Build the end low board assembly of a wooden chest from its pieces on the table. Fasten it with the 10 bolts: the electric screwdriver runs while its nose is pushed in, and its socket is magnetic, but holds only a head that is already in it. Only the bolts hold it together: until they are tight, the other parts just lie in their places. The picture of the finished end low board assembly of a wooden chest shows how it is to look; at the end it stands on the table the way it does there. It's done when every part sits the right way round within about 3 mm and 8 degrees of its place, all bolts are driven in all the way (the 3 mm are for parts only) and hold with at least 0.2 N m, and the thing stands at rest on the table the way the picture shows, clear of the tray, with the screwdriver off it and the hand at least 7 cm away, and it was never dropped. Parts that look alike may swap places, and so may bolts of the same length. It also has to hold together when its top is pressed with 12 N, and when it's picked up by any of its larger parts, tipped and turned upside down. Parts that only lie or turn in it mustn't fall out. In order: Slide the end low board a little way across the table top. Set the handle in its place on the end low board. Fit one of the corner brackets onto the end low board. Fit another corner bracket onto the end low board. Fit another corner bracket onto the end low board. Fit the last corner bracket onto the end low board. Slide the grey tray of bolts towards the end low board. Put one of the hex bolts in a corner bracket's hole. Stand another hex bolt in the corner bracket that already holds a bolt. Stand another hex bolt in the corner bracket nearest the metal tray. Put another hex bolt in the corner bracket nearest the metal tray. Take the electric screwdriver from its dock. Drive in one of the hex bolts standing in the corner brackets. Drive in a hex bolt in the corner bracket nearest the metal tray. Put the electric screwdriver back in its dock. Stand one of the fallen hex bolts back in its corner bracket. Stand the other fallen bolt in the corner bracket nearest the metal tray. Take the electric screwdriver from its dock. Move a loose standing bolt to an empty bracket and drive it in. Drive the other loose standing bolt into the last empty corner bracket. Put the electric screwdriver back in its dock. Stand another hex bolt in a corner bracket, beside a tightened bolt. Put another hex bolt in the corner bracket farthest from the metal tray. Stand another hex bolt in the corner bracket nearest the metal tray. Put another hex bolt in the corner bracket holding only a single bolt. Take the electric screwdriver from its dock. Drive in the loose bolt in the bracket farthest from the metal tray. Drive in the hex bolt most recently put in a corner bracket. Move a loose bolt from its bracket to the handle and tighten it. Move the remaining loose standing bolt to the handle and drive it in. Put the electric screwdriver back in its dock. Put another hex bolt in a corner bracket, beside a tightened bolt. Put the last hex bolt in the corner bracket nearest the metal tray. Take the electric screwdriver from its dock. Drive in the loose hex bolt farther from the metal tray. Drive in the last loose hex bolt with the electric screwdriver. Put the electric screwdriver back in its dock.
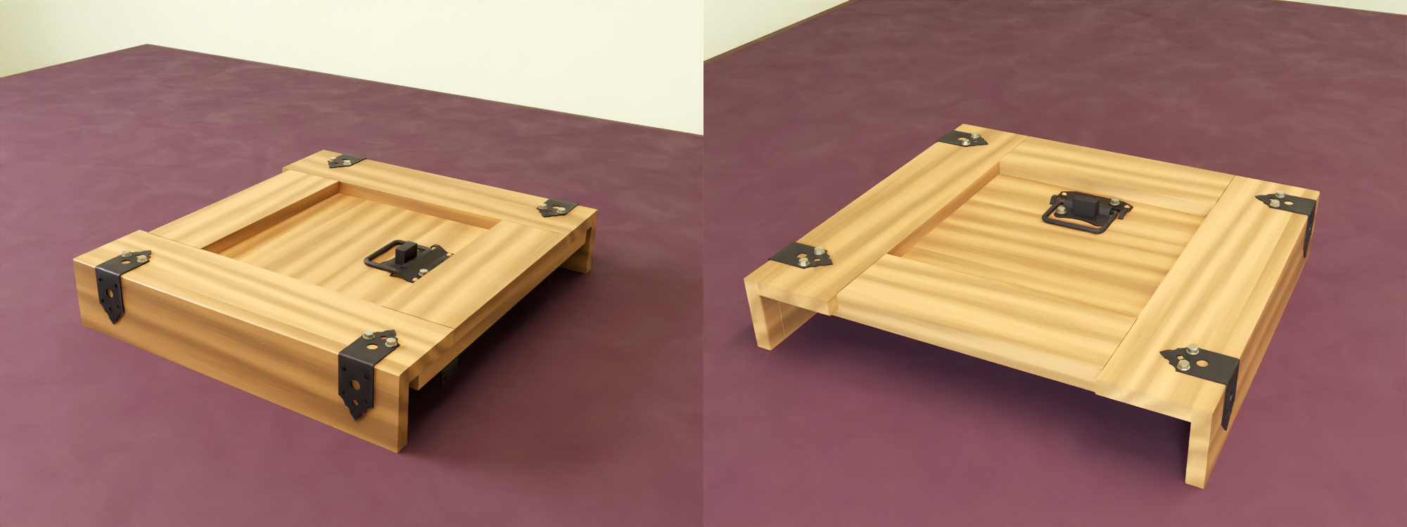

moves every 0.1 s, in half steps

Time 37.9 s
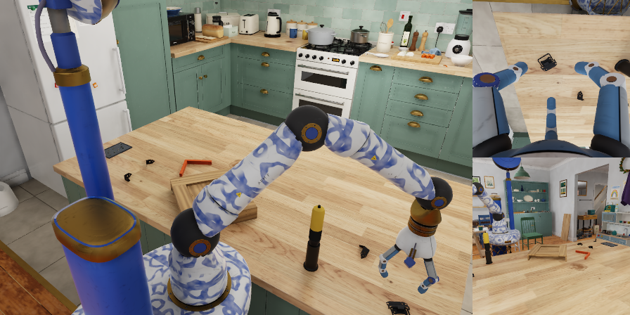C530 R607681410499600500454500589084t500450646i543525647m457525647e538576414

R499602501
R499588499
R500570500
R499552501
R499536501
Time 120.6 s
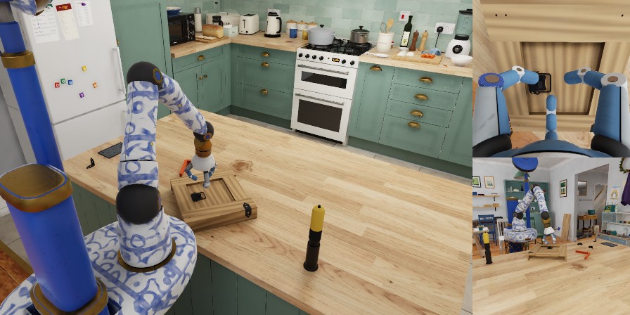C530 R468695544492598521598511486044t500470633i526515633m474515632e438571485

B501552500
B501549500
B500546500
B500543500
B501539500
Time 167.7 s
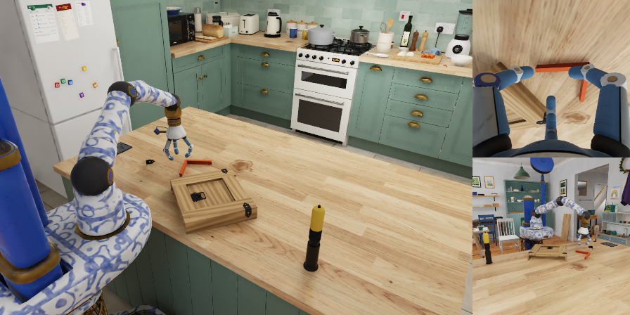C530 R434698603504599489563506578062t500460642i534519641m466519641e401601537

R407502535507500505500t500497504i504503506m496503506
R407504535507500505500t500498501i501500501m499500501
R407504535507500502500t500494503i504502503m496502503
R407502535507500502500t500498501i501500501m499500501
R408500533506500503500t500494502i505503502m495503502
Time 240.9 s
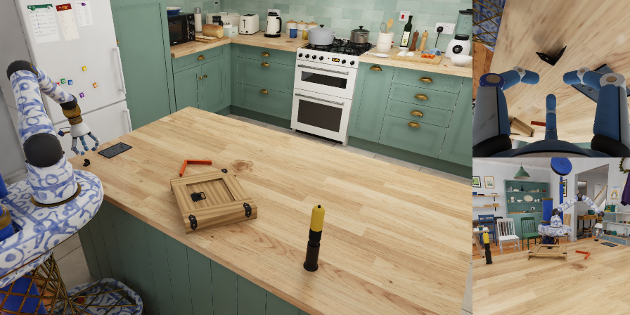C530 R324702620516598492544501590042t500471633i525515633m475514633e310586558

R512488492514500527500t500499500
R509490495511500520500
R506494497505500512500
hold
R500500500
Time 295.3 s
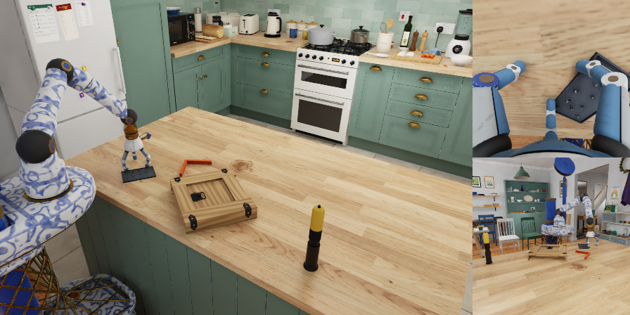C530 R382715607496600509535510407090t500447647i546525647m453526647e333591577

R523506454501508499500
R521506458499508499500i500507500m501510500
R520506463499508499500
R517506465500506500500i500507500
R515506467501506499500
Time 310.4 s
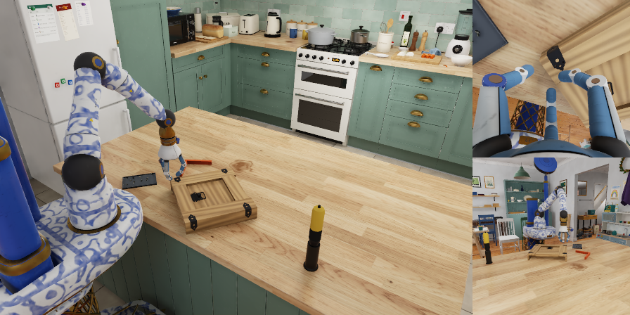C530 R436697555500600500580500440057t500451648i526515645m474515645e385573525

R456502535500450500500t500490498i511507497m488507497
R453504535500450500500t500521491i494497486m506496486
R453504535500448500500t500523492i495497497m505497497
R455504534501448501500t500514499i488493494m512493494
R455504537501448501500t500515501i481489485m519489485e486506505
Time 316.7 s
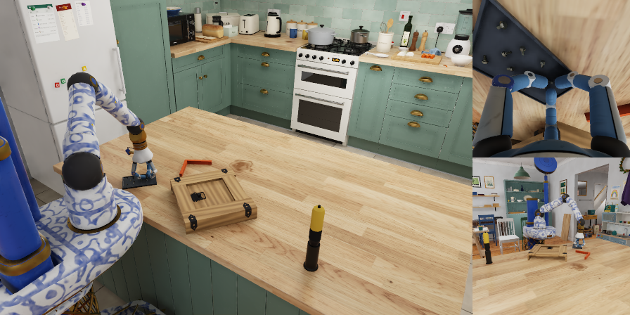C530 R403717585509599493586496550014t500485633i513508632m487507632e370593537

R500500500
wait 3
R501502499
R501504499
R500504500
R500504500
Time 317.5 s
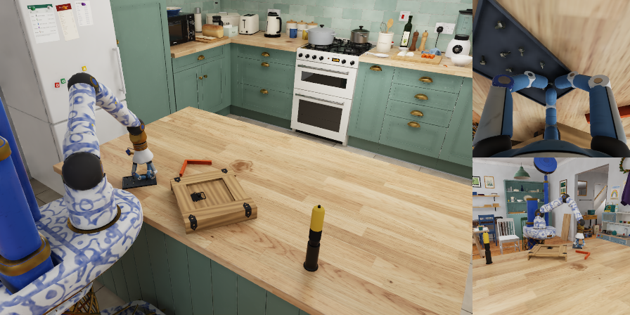C530 R403718585509599493586496550014t500485633i513508632m487507632e370593537

R500504500
R500506500
R500506500
R500498500i501499501
hold
hold
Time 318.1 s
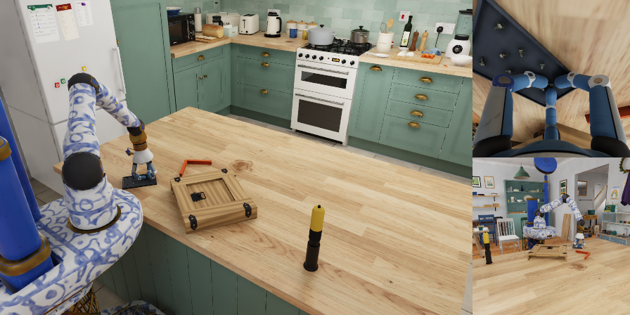C530 R403718585509599493586496550014t500485633i513507633m487507632e370593537

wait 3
Ri499500500
Rt500505500i495498500m504498501
R500502500
R500504500t500505500i495497500
Rt500505500i495497500m505497500
Rt500505500i496497500m505497500
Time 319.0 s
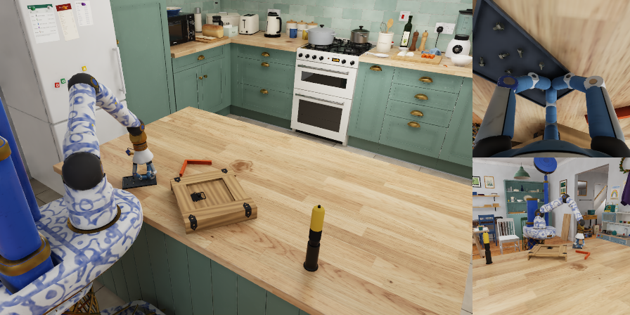C530 R403719586509599494586496550003t500491633i508505633m491505633e370594537

Rt500501500i500499500m503499500
Rt500501498i498498497m503498496
Rt500502497i495497496m505497495
Ri495497496
R499498499
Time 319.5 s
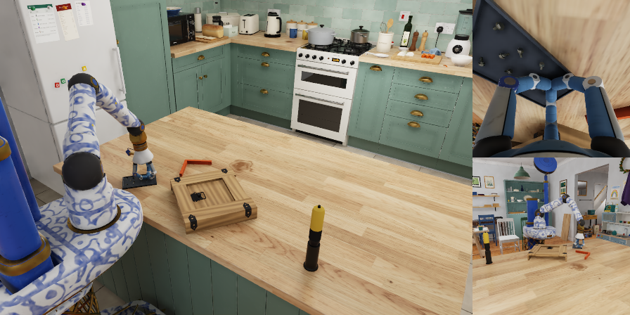C530 R403719586509599493586496550000t500492632i507504632m493504632e370594537

R501490499m504498497
R503476500
R501458501
R503440497
R515422489
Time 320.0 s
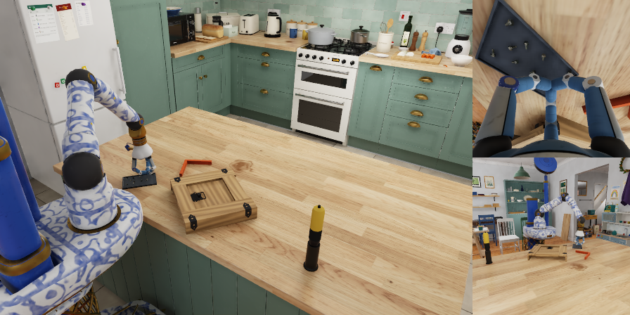C530 R403712585509599493586496550000t500492631i506504632m493504632e370588534

R533424477499496501500
R554450464500492503500
R571478450500490503500i497498498
R580494442500488503500t500501500
R584498438500488503500
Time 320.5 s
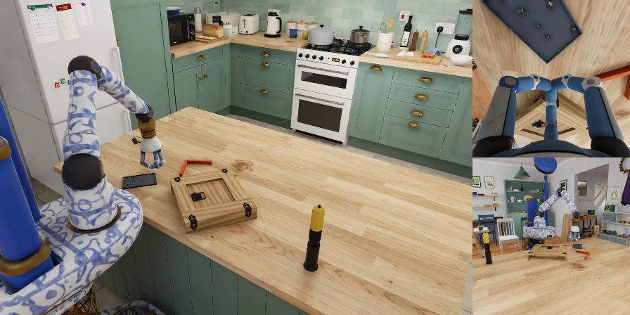C530 R418699575507600495583497556000t500493631i505503631m493504632e380576527

R584500438500490503500
R584500438501490501500
R586502439501490501500
R586502439500490503500e560490485
R587500441500490503500
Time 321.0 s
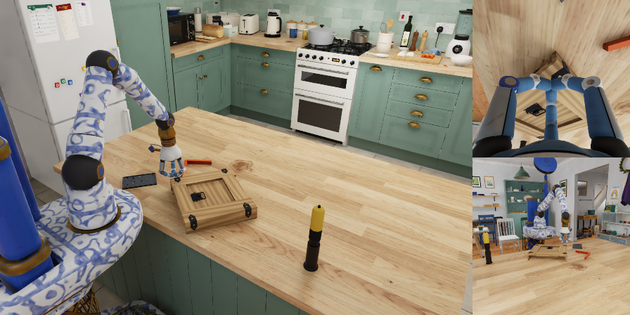C530 R440700559505600497577499564000t500493631i505503632m493504632e397571522

R587500441501488501500m504497497
R587498441501488501500
R587498441500490503500
R584498441501490504500
R584498438501490501500
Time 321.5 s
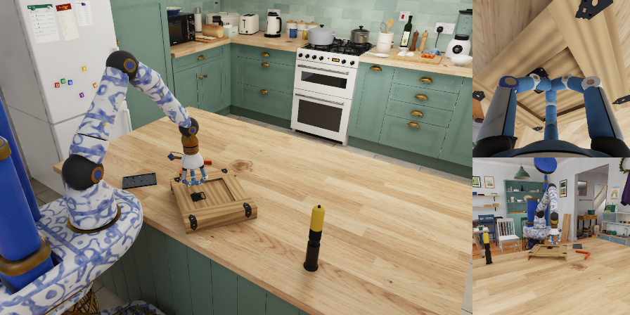C530 R461699545502600498570500571000t500493631i505503632m493504632e415570515

R584498438501490501500
R583502442501490501500e556514478
R572514452501490501500
R554524464
R526532481500498500500
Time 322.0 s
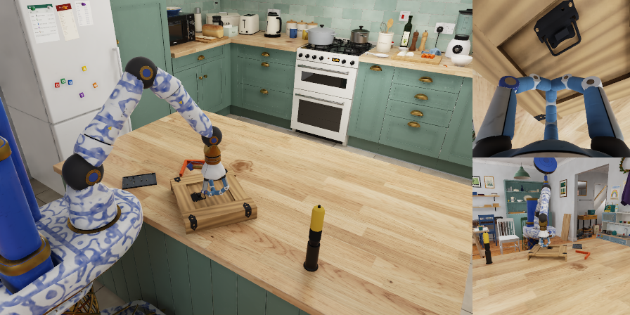C530 R482702530500600499563500577000t500493631i505503632m493504632e430574510

R504532496
R497526500i497499498
R499520499t500501501
R500514500
R501508501m504497496
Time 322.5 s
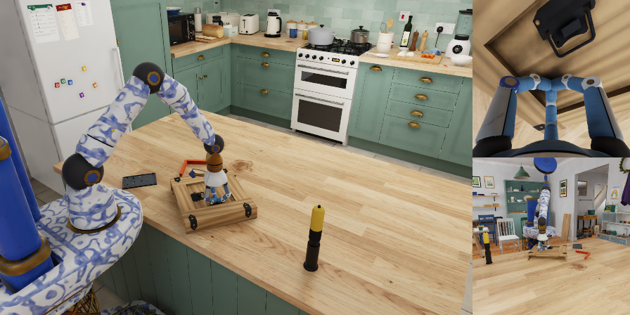C530 R483709529500600499563501578000t500493631i505503632m493504632e434578511

hold
R500500500
hold
hold
hold
Rm504498497
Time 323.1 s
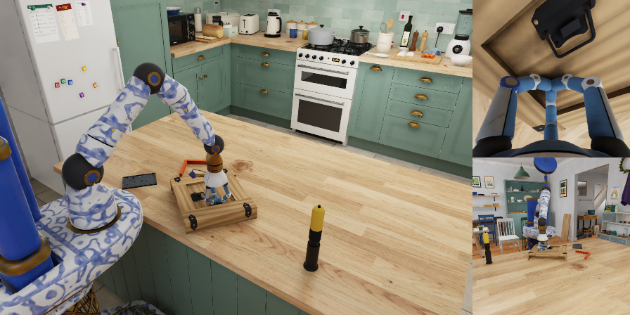C530 R483709529500600499563500578000t500493631i505503632m493504632e434578511

Ri499499499m502499499
Rt500499500i501500500m499500500
Ri501501500m499500500
Rt500498500i502501500m498501500
Rt500497500i502502500m498501500
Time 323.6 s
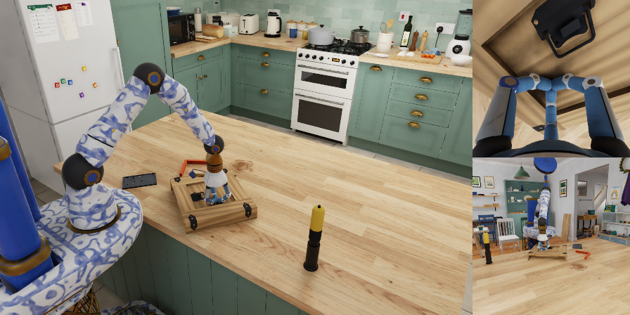C530 R483709529500600499563500578001t500492631i507504632m492504633e434578511

Rt500495500i505503500m496503500
Rt500494501i505503500m494504500
Rm496503500
Ri503501501
hold
Rt500499500
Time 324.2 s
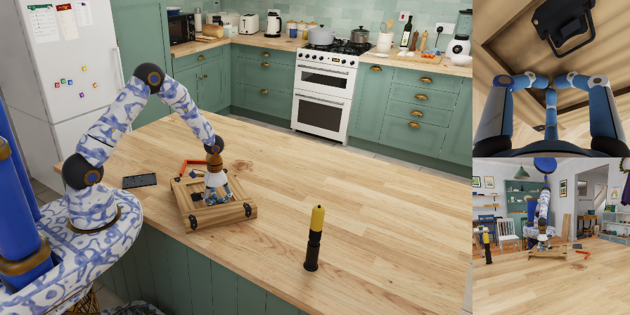C530 R483709529500600499563500578013t500486632i512507632m487508632e434578511

hold
R500494500
R499488501
R497484500
R499482499500504500500
R502486496500512500500
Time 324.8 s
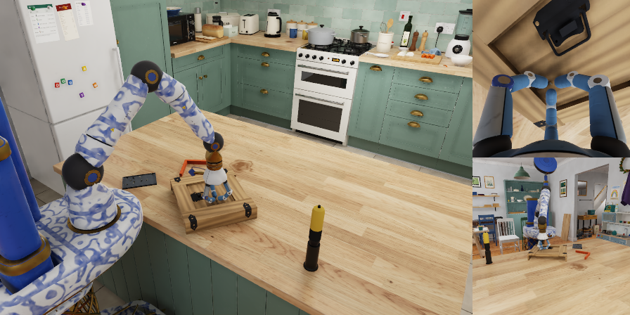C530 R483706529500600499564500577014t500485632i513507633m487508632e432576510

R502492496500522500500
R503494494500532500500
R502494493500540500500
R502492493500548500500
R502490490500552500500
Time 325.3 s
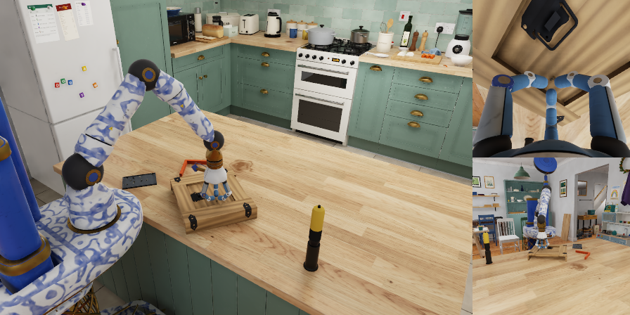C530 R484704527500600499585500553014t500485632i513507633m487508632e430576512

R503490489500554500500
R505492490500554500500
R503492492500550500500
R502492493500546500500
R502494493500540500500
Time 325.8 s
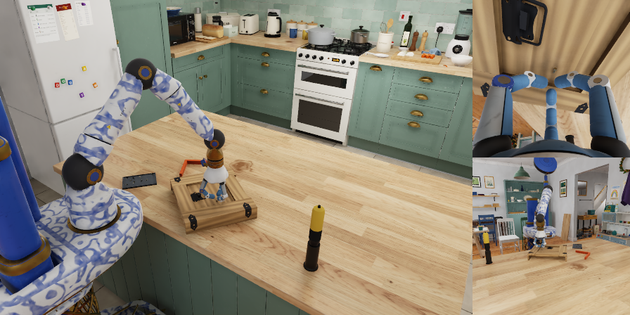C530 R485702523500600500600500508014t500485632i513507633m487508632e427576514

R503496494500534500500
R503496494500528500500
R502496496500520500500e493504510
R500498497500512500500
R500498500
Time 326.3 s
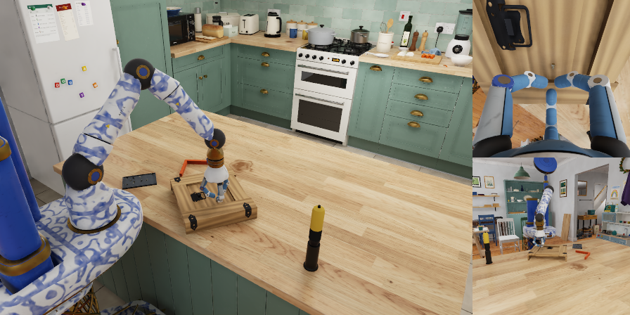C530 R486701521500600500599500485014t500485632i513507633m487508632e426576515

hold
hold
hold
hold
hold
hold
hold
R500500500
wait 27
R500500500500498500500
R501500501500490500500
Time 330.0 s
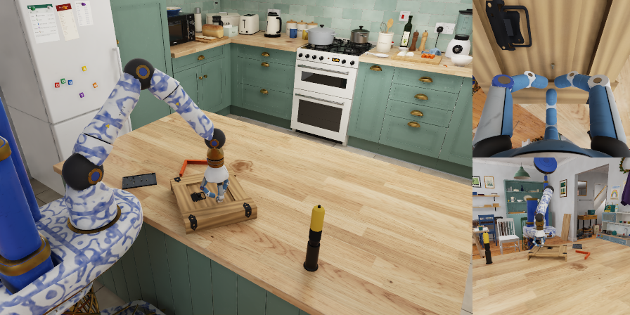C530 R486701521500600500599500485014t500485632i513507633m487508632e426576515

R503498503500480500500
R504498504500472500500
R504500504500464500500
R505502506500454500500
R507500507500446500500
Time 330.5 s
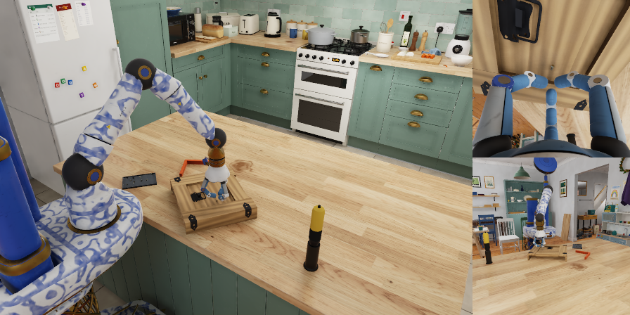C530 R487701523500600500599500514014t500485632i513507633m487508632e428576513

R507500507500442500500
R507498507500440500500
R507498507500440500500
R507500507500444500500
R508500506499450501500
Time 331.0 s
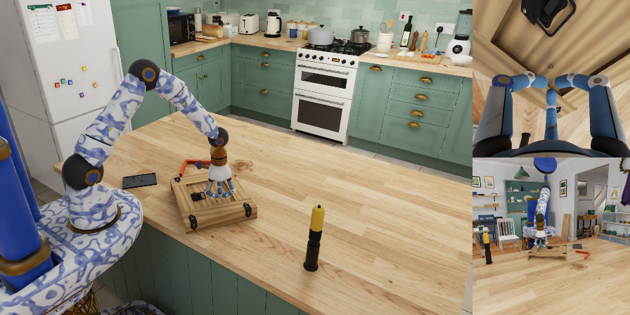C530 R488701526500600499580500560014t500485632i513507633m487508632e431575510

R507500504499456501500
R506500503500462500500
R504500504500468500500
R503500503501474501500
R500500503501482501500
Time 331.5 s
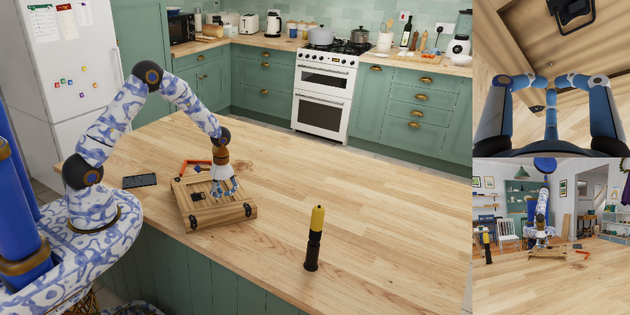C530 R488701529500600499551501586014t500485632i513507633m487508632e434576507

R501498501500492500500
hold
R500500500500500500500
hold
hold
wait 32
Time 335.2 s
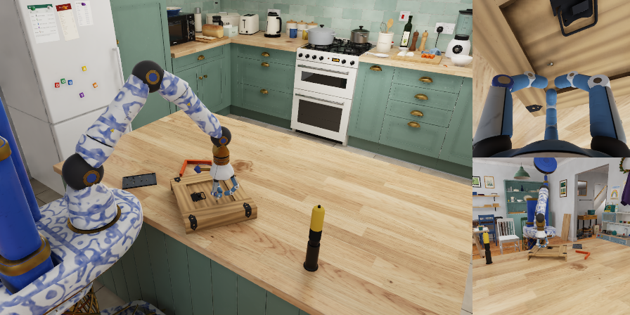C530 R488701529500600499548501588014t500485632i513507633m487508632e434576507

R500500500500502500500
R499500499500512500500
R497502500500524500500
R494502500500534500500
R494502500500542500500e487504518
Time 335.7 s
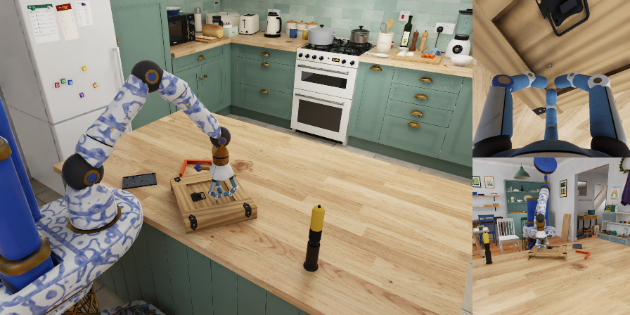C530 R488701528499600499564501576014t500485632i513507633m487508632e433576508

R492502500500552500500
R490504501500560500500
R492506500499564499500
R492504500500562500500
R492504500500556500500
